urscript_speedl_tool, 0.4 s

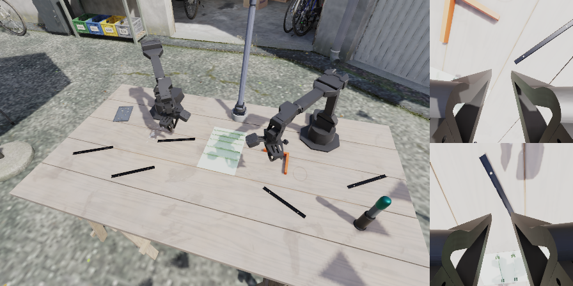R -249 821 872, -1 100 2, 37 -1 93, 27. L 217 758 614, 2 100 1, 9 1 -100, 27. Camera 1683, -2 73 68, 100 3 0

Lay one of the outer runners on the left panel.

speedl(in_tool([0.061, -0.009, 0.114, 0.02, -0.04, -0.95]), a=5) # right
rq_move(151) # right
speedl(in_tool([0.055, 0.174, 0.119, -0.02, -0.01, 0.99]), a=5) # left
rq_move(151) # left
